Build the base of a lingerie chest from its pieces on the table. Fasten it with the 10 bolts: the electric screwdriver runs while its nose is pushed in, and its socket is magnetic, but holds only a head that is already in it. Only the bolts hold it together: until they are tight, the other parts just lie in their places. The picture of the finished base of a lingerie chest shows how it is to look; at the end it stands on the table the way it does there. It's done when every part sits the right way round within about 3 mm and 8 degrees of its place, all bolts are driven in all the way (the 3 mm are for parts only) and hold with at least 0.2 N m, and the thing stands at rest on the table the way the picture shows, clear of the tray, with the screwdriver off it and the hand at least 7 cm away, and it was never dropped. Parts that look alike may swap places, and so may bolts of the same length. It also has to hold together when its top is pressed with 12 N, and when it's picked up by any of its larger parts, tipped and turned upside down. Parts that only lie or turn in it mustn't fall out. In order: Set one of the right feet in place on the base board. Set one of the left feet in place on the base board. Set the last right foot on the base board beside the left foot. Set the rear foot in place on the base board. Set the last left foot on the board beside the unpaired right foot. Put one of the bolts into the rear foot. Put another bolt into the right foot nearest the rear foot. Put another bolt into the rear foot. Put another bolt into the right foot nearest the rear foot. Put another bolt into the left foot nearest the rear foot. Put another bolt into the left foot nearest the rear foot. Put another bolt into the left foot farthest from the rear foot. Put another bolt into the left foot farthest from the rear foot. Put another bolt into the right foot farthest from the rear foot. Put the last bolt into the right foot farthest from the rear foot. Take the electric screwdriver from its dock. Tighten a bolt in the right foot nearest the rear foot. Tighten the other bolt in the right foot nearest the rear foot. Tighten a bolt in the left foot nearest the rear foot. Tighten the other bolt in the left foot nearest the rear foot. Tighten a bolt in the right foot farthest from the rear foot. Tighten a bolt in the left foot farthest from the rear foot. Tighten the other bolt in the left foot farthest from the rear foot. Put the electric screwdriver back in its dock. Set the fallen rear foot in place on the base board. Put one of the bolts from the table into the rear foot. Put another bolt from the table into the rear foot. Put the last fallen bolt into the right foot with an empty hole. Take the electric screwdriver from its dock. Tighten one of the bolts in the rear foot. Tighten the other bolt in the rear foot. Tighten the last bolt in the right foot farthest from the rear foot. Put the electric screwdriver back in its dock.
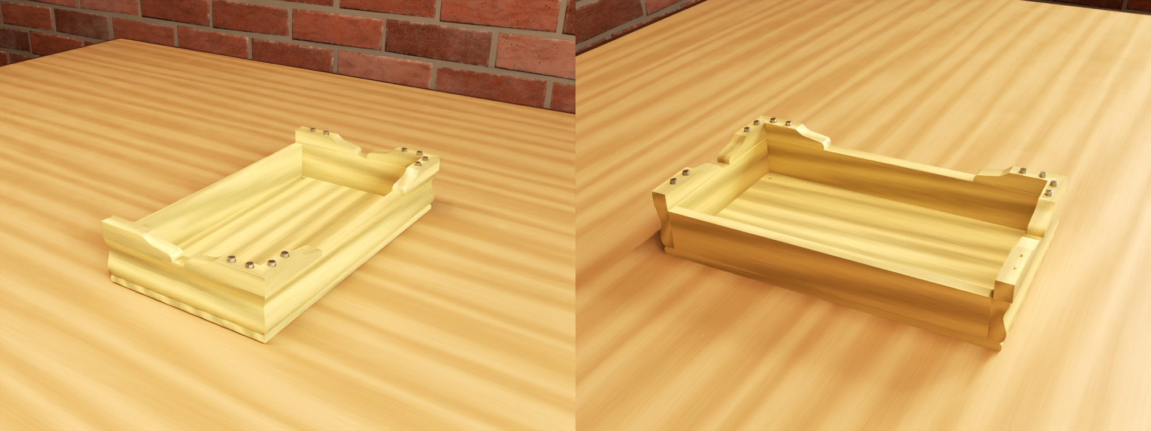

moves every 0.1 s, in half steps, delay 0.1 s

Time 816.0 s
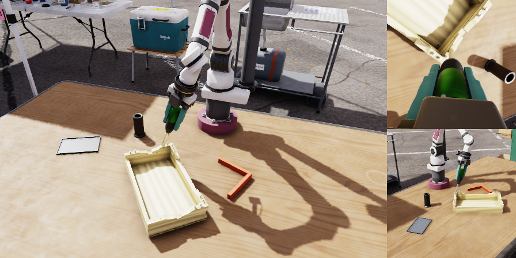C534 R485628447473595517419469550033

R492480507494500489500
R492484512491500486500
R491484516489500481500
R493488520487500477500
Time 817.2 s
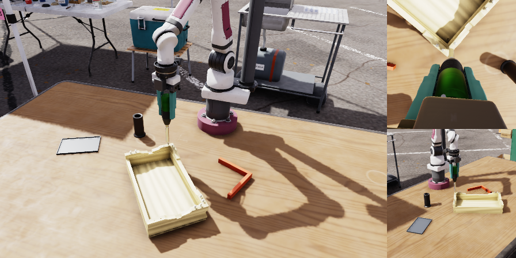C534 R482624453500600500415500553033

hold
hold
hold
hold
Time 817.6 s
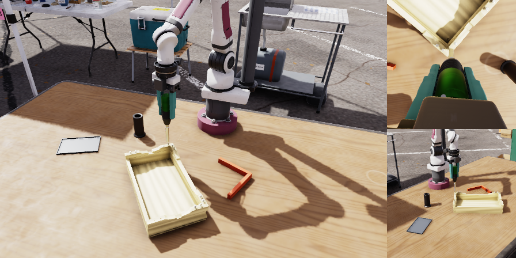C534 R482624453500600500415500553033

R500500500499500498500
hold
hold
hold
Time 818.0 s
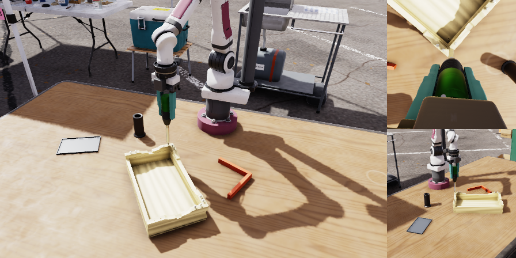C534 R482624453500600499415501553033

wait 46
R500500500
R502504499
R501508497
R501508497
R500508500
R501508502
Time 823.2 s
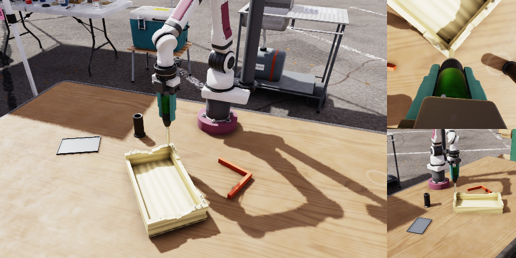C534 R482625453500600500415501553033

hold
R500506500
hold
hold
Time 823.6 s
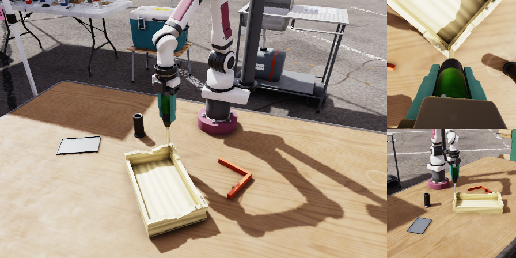C534 R482626453500600499415501553033

R500504500
R500506500
hold
R500506500
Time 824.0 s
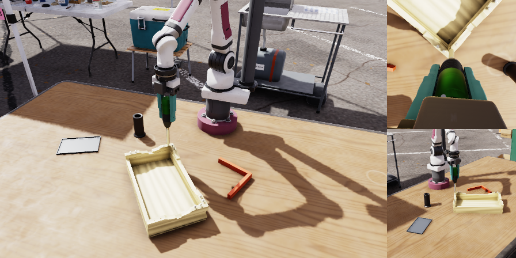C534 R482626453501600500415501553033

hold
R500506500
hold
R501506502
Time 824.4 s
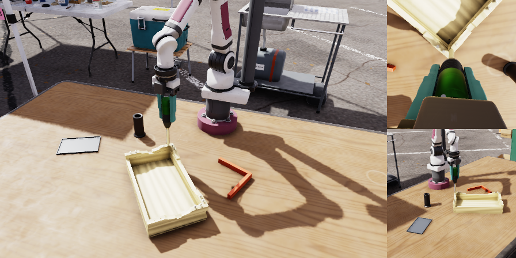C534 R482626453500600500415501553033

R501506502
hold
R500506500
R500508500
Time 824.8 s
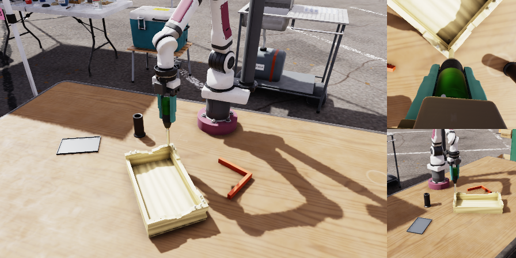C534 R482627453500600499415501553033

hold
hold
hold
hold
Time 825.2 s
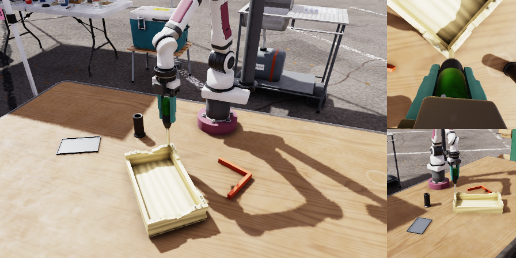C534 R482627453500600500415501553033

hold
R501508502
hold
R500506500
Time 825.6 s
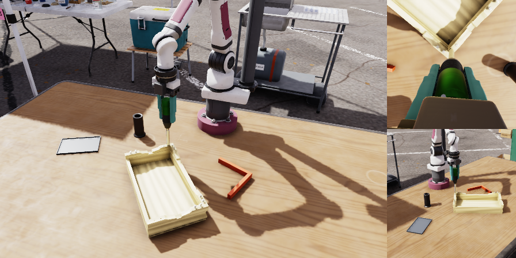C534 R482627453500600500415501553033

hold
hold
R501508502
hold
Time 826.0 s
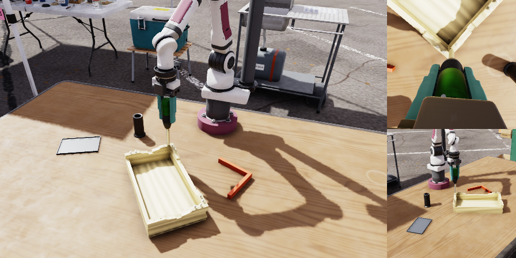C534 R482627453501600500415501553033

hold
hold
hold
hold
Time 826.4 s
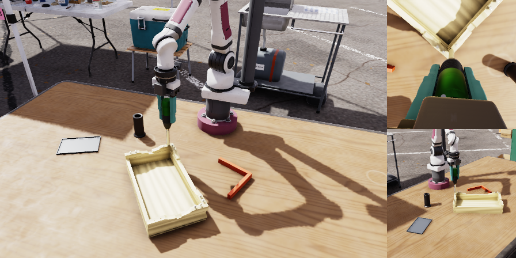C534 R482628453500600499415501553033

hold
R500508500
hold
R500506500
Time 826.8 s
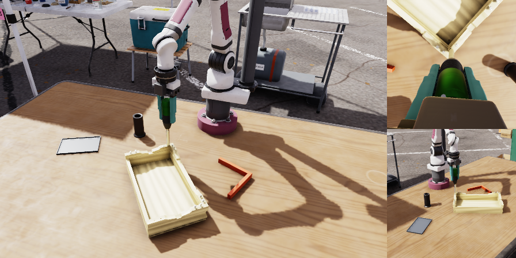C534 R482628453500600500415501553033

hold
hold
hold
R501508502
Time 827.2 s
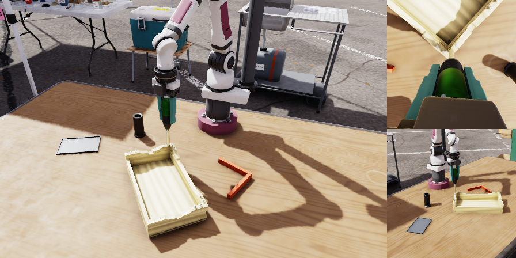C534 R482628453501600500415501553033

hold
hold
hold
R500506500
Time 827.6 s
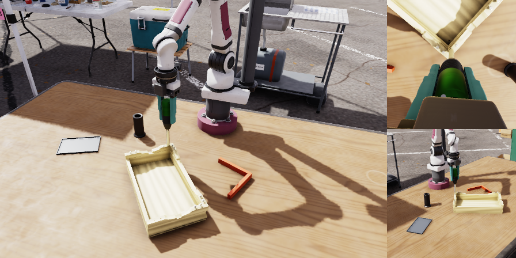C534 R482628453500600499415501553033

hold
hold
hold
R500508500
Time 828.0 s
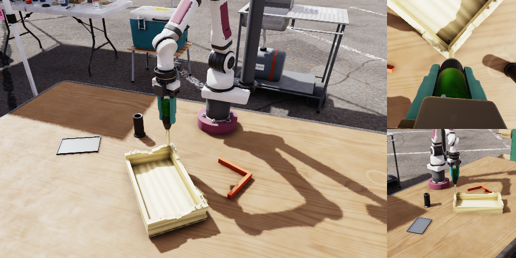C534 R482628453500600500415501553033

hold
hold
hold
hold
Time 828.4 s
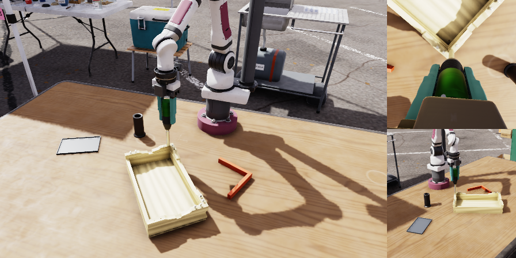C534 R482628453500600500415501552033

hold
hold
hold
hold
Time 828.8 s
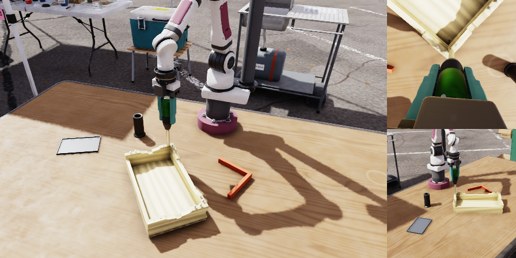C534 R482628453501600500415501553033

hold
hold
hold
hold
hold
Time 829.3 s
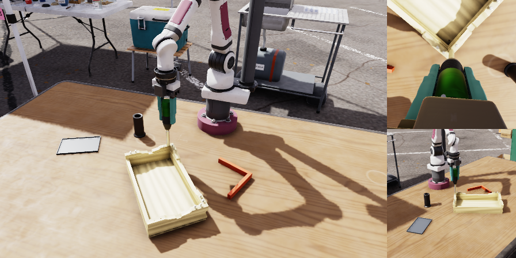C534 R482628453501600500415501553033

hold
hold
hold
hold
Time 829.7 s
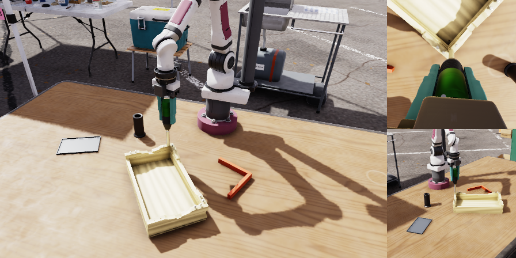C534 R482628453501600500415501553033

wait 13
R501504502
R501502502
R500502500501500502500
R500502496505500502500
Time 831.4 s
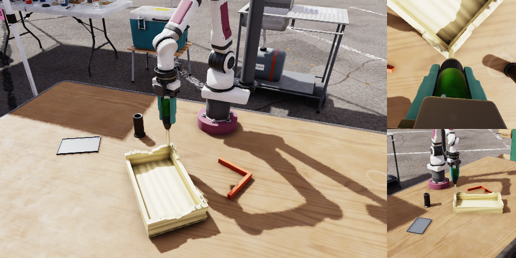C534 R482628453500600499415501553033

R502502493510500503500
R503502490512500504500
R503504486514500503500
R503506484518500504500
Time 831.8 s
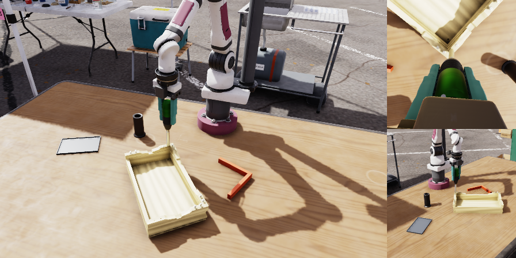C534 R483628451498600507415495553033

R504506483519500506500
R504506483519500506500
R504508483519500506500
R503508484518500504500
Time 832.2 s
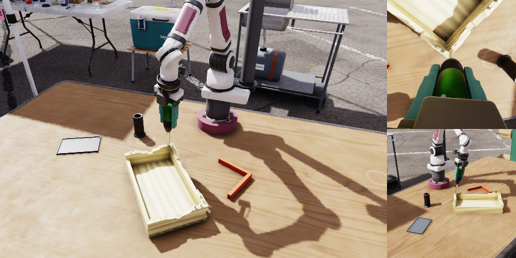C534 R484628447495598522416485551033

R503508486517498504500
R502508489512500504500
R502508493508500504500
R500502496
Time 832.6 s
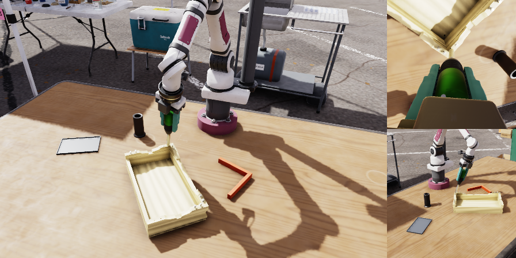C534 R484629444493594533416476549033

R500496500
R498488505495500498500
R497480510490500497500
R500478511489500498500
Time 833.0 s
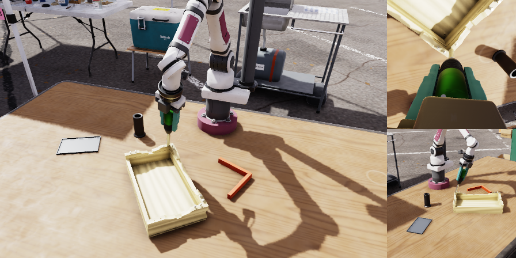C534 R484628445494595531416478550033

R500480513486500497500
R504482516481500494500
R505484519474500495500
R508492521473500495500
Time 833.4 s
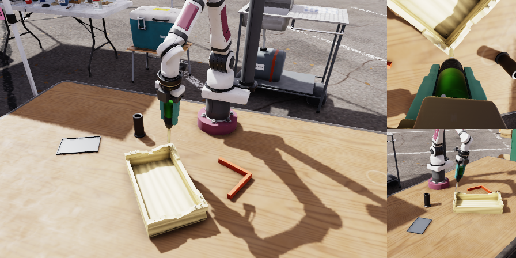C534 R485624447496598519415487552033

R510498520474500495500
R508500516478500493500
R506500511485500495500
hold
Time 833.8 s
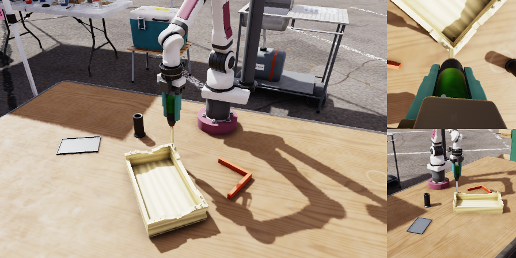C534 R486624451500600501415499553033

hold
hold
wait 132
R500500500
R499502498
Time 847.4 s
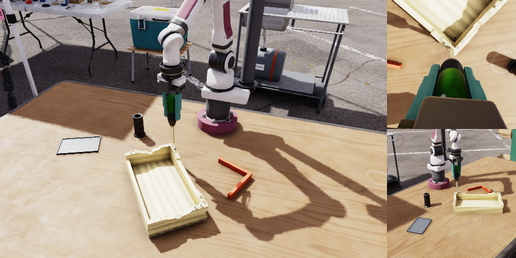C534 R487624451500600500415500553033

R499502498
R499500498
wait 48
R500500500
R500502500
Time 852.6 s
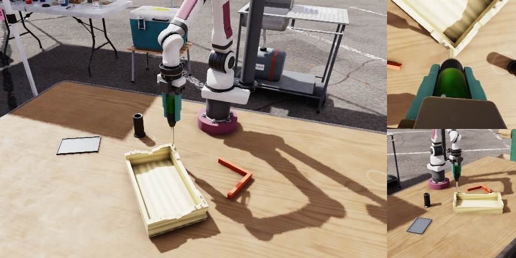C534 R486624451500600500415500553033

R500506500
R500508500
R500508500
R500508500
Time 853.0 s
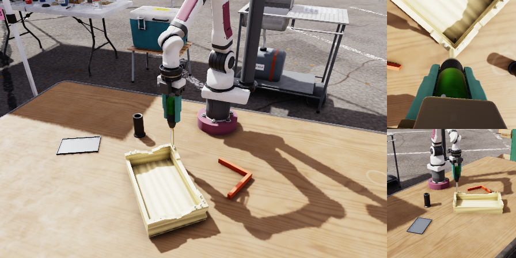C534 R486626451500600500415500553033

hold
R500506500
hold
hold
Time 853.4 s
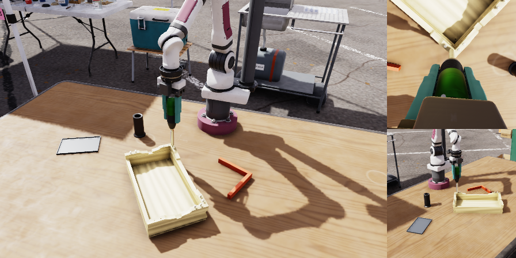C534 R486626451500600500415500553033

hold
R500506500
hold
hold
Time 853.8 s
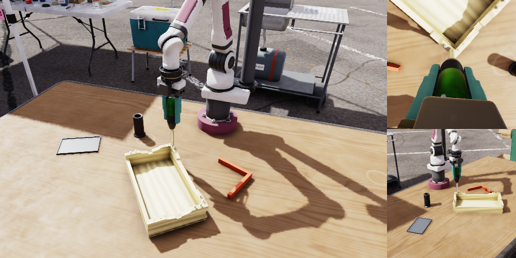C534 R486627451500600500415500553033

R501506502
hold
hold
R500504500500500500500
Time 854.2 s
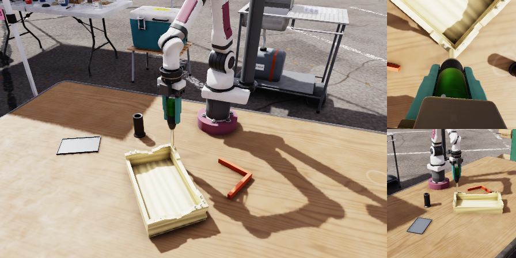C534 R486627451500600499415500553033

R500506500
hold
hold
R500506500
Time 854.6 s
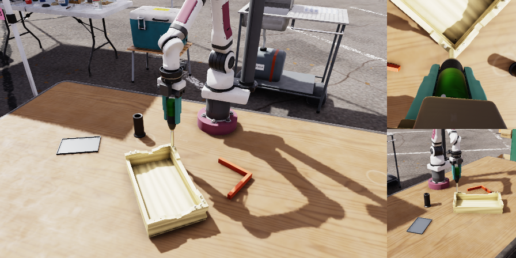C534 R486627451500600500415500553033

hold
hold
hold
R500506500
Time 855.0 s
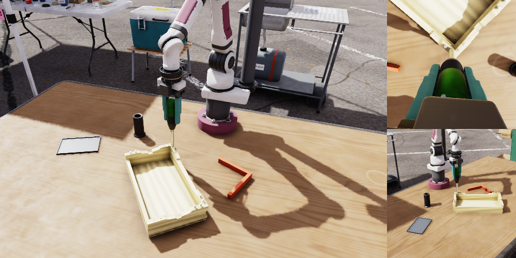C534 R486627451500600500415500553033

hold
hold
R500506500
hold
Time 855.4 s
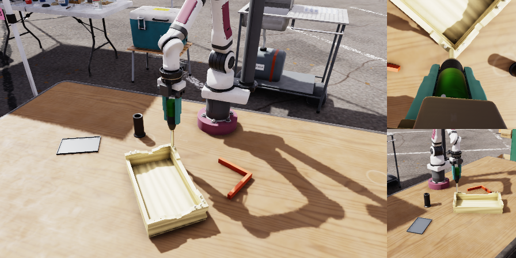C534 R486627451500600500415500553033

hold
R500506500
hold
hold
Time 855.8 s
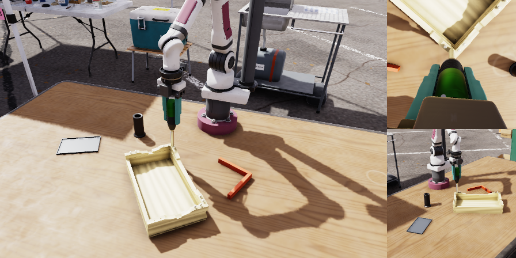C534 R486628451500600500415500553033

R500506500
hold
hold
R500506500
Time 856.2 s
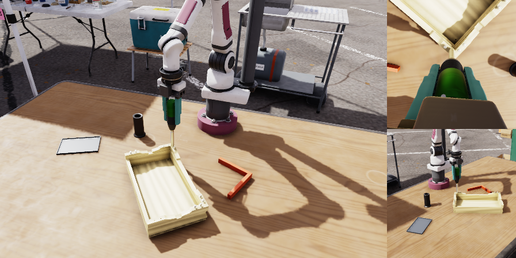C534 R486628451500600500415500553033

hold
hold
R500506500
hold
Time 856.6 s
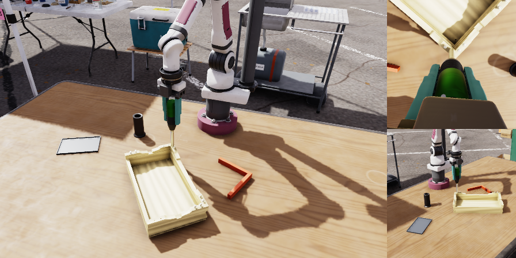C534 R486628451500600500415500553033

hold
R500506500
hold
R500508500
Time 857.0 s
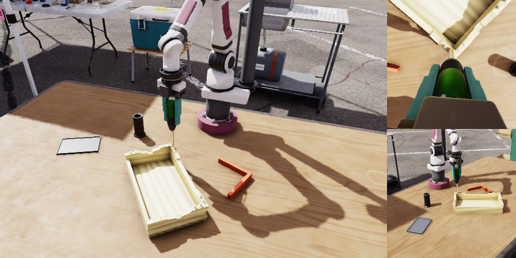C534 R486628451500600500415500553033

hold
hold
hold
hold
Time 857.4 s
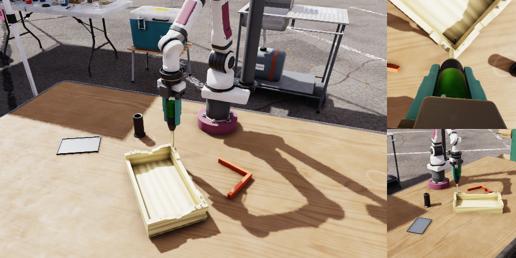C534 R486628451500600500415500553033

hold
hold
hold
hold
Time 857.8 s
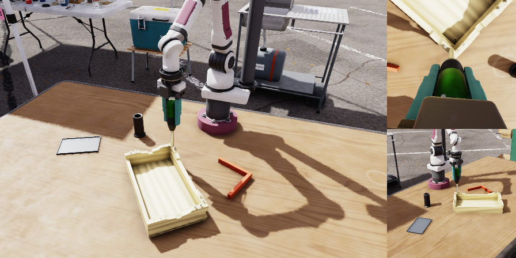C534 R486628451500600500415500552033

R501506502
hold
R500508500
hold
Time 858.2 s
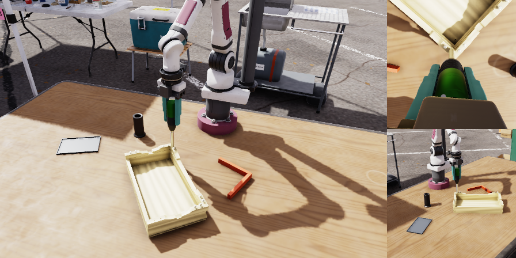C534 R486628451500600499415500553033

hold
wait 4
R500504500
R500502500
R501500497503500501500
